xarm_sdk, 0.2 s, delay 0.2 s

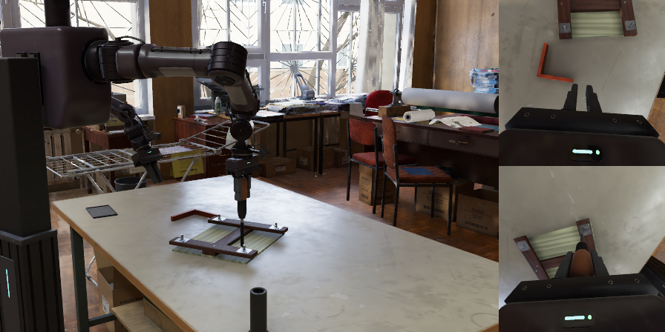R 392 -391 206, 0 0 -100, -100 0 0, 34. L 511 94 165, 1 -51 -86, -100 -1 -1, 16. Base. Camera -931 -1360 651, 80 57 -21, 58 -82 0
right.set_servo_cartesian([392.0, -390.9, 205.6, 180.0, 0.3, -90.2])
right.set_gripper_position(263)
left.set_servo_cartesian([510.7, 93.6, 164.6, -179.5, -30.9, -89.5])
left.set_gripper_position(120)
base.move(0.0, 0.0, 0.0)

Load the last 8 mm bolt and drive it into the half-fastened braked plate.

right.set_servo_cartesian([392.8, -388.0, 206.3, 180.1, -0.3, -90.2])
right.set_gripper_position(5)
left.set_servo_cartesian([511.3, 93.7, 164.2, -179.5, -31.0, -89.5])
base.move(-0.1, -0.2, 0.0)
